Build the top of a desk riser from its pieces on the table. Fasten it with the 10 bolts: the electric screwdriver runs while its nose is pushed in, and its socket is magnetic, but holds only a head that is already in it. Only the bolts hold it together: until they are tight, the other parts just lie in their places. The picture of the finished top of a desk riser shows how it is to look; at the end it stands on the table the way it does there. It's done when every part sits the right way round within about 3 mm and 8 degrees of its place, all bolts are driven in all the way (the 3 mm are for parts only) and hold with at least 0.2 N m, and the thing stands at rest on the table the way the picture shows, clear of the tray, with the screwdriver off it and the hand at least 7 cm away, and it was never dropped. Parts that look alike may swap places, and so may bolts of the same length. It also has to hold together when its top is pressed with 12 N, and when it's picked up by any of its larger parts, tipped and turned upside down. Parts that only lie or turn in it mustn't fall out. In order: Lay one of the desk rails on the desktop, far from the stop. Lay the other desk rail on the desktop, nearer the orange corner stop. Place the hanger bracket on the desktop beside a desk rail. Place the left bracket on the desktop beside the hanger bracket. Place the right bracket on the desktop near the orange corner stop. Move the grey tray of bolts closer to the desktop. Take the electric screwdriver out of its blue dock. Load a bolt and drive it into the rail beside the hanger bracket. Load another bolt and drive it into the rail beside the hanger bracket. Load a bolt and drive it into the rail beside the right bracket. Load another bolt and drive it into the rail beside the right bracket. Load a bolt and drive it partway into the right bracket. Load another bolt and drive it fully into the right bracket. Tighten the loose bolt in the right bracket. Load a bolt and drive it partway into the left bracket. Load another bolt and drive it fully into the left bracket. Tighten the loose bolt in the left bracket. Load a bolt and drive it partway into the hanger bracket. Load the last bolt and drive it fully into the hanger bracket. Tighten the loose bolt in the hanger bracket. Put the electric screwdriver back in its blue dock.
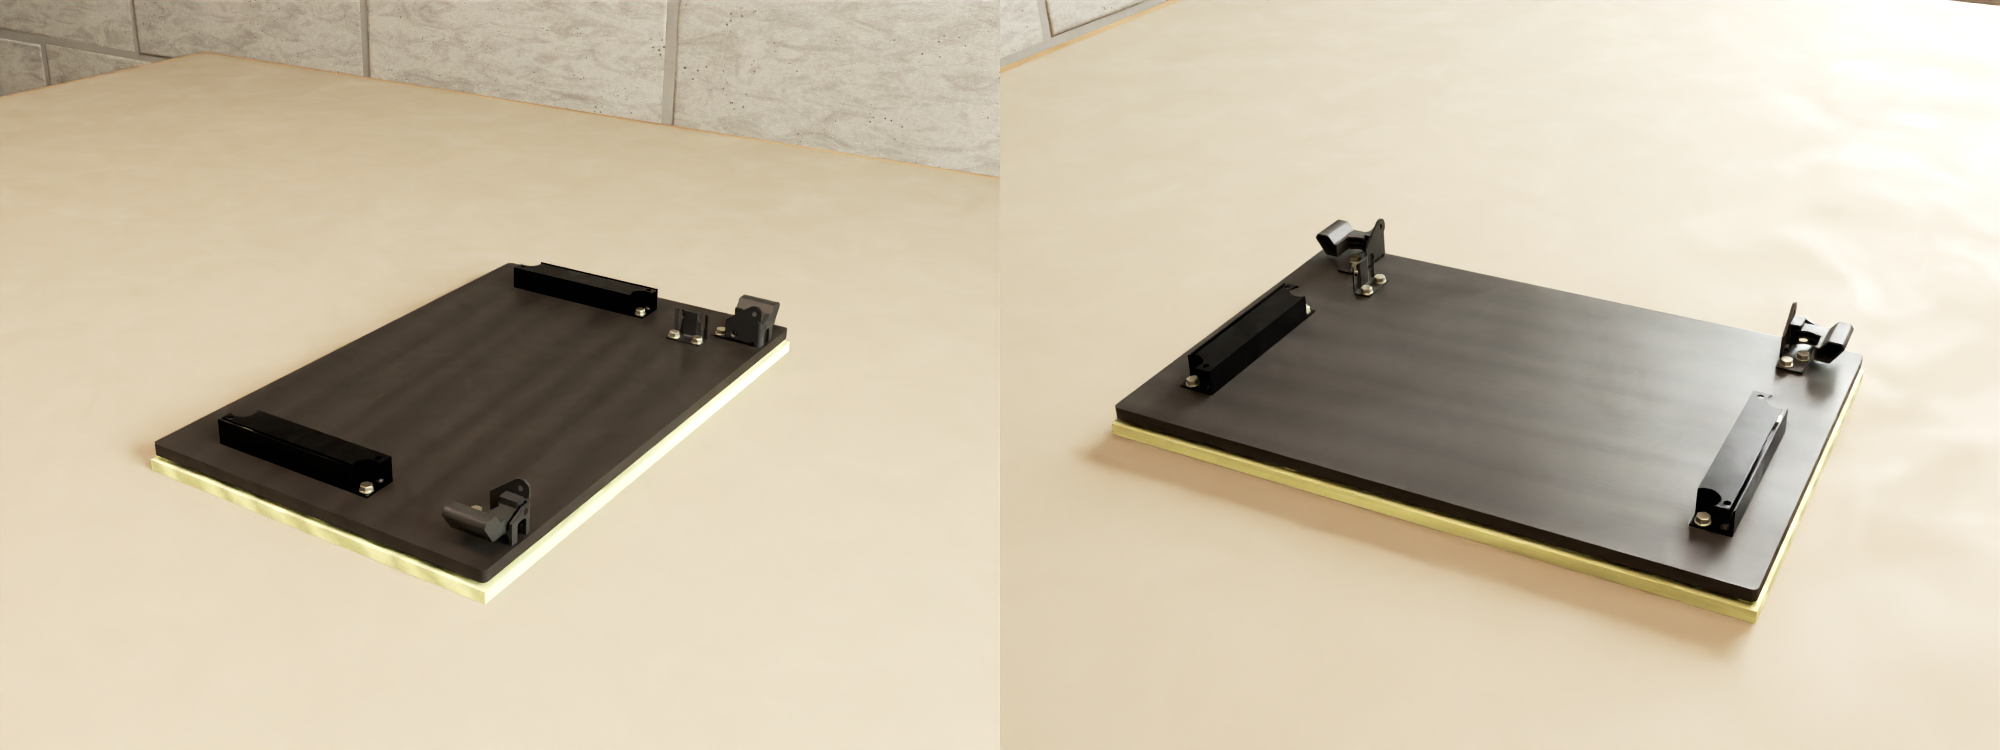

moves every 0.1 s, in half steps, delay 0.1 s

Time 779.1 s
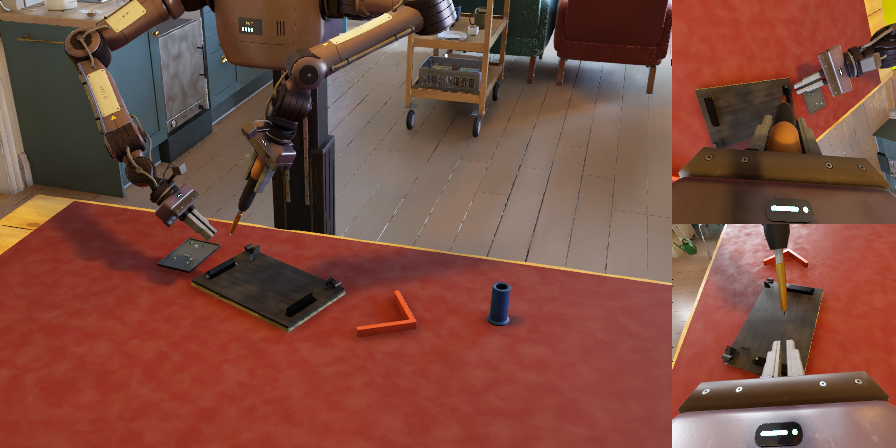C528 R428722657572565476469500405000e349632729 L455684647460591512442465573034e548591663

R590528484503508508500 L591540461503456462500e483494493
R590530484502510510500 L590540463499456462500
R591530487502510510500 L582540468496460468500
R590526484502508510500 L568540473496464474500
R587528485502508510500 L549540482495474481500
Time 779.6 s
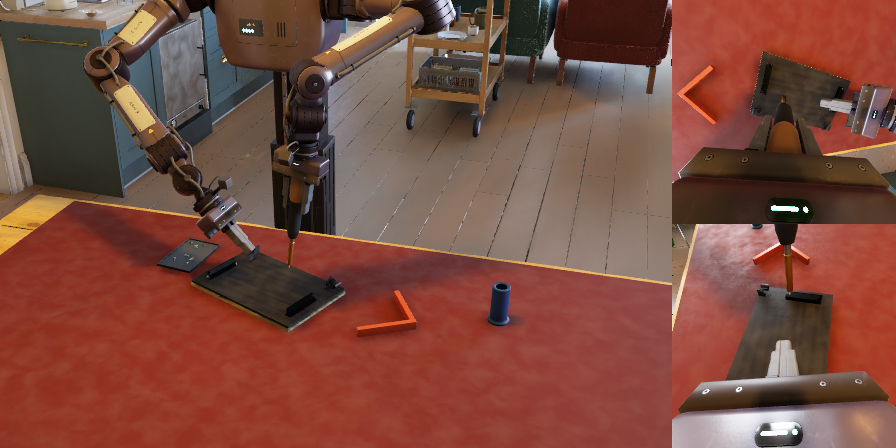C528 R452730652565571473461501408000e363641719 L478695636489599502410489543034e546591663

R579530488503508508500 L529534489497484488500
R563530490501506507500 L512524497499492493500
R544532493500506504500 L504514502
R523532497501504503500 L498504504
R508530501
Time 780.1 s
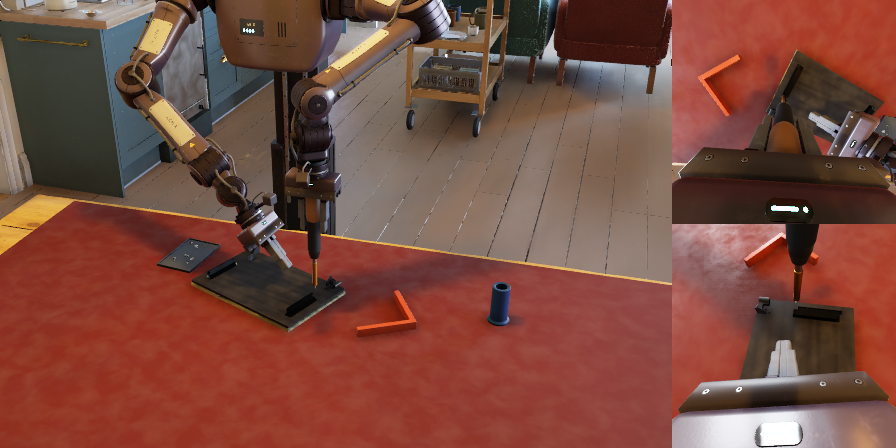C528 R472739648558576471455500411000e382647712 L487704632499600500404500529034e543595661

R501526503
R498522504
R499514502
R500510504
R498506504
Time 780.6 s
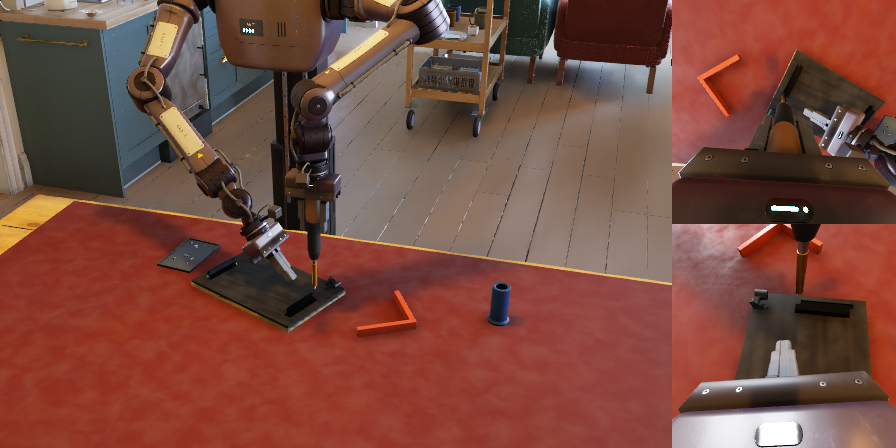C528 R473746648558576471454500411000e387650712 L486705633499600500405500530034e543595661

R498504504
R497504501
R499504502
R499504502
R498504504
